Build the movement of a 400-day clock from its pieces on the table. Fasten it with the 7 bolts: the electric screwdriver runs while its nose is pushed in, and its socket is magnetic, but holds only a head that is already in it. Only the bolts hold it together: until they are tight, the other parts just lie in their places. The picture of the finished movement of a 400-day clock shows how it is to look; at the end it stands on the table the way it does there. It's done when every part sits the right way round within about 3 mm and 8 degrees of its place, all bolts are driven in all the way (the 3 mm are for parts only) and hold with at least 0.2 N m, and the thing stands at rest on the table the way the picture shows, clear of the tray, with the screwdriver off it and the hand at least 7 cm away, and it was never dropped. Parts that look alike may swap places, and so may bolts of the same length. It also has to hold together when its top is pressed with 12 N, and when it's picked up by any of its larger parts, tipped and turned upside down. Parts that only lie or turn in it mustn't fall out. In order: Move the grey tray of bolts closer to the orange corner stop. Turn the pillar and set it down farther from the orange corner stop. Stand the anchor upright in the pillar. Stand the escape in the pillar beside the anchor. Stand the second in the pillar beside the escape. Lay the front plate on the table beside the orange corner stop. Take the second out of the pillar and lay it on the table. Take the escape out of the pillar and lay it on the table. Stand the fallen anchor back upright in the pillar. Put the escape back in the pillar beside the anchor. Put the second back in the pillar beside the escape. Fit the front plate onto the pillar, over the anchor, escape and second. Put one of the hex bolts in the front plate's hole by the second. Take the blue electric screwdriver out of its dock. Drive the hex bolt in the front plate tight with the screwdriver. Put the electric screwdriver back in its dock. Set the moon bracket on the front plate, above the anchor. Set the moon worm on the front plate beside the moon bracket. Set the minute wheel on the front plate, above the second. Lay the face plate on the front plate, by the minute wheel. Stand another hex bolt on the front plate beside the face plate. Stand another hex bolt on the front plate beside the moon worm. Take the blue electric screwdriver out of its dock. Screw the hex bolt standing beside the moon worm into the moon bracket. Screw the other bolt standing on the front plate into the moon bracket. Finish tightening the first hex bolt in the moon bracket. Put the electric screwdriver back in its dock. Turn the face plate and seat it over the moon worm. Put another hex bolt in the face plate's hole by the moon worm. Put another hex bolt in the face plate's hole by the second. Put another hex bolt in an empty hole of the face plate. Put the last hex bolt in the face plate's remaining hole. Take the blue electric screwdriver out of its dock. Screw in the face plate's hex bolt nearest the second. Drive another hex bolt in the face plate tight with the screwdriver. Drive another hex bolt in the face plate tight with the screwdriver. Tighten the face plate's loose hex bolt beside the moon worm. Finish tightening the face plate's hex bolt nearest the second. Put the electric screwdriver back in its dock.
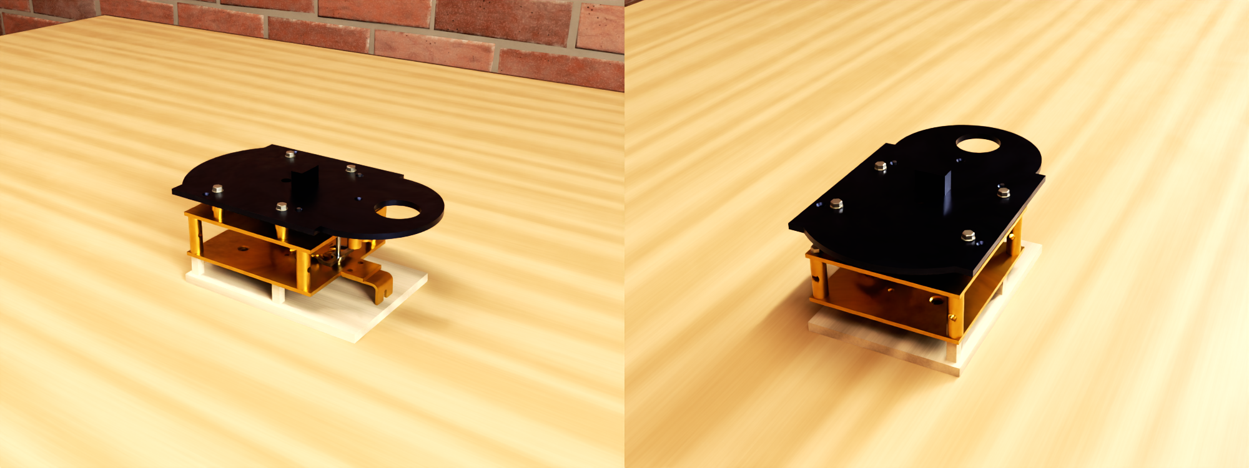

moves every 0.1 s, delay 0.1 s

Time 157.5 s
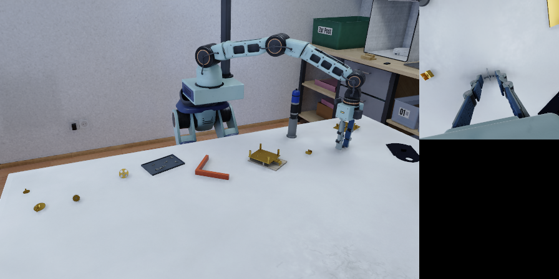C525 R647657576499600500584501555037e577561620

R500505500
R500500500
hold
hold
hold
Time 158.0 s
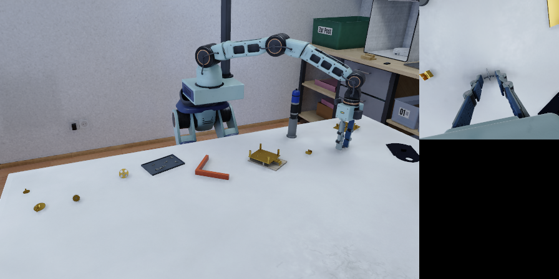C525 R647657576499600500584501555037e577561620

hold
R500500500500500500476
hold
hold
hold
hold
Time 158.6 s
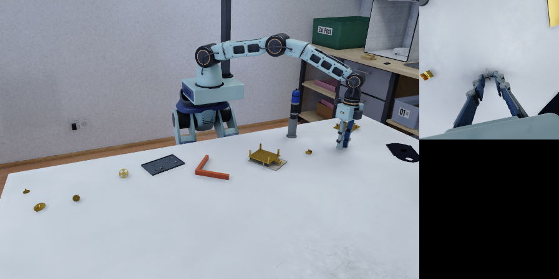C525 R647657576499600500584501555026e577561620

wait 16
R500499500
R500497500
R500495500500501500500
R500494500500504500500
R500494500500508500500
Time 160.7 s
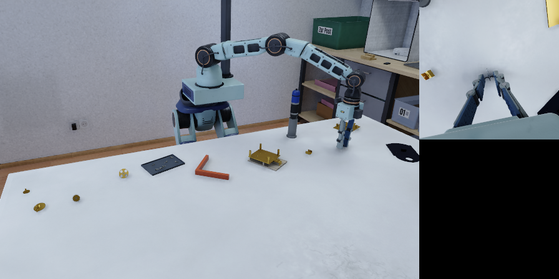C525 R647656576499600500584501554026e577560620

R499496500500511500500
R499499499501513501500
R499502500501513501500
R499504500500510500500
R500503500500506500500
